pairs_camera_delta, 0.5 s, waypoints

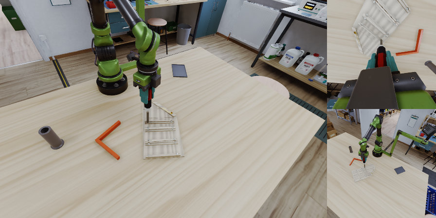R -63 -46 579, -8 67 74, -55 59 -59, 28. Camera 584, 8 -66 -74

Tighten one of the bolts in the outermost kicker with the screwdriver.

position x=+0 y=+1 z=+3 rotation rx=+0.4 ry=+0.0 rz=+0.1 grip=-28
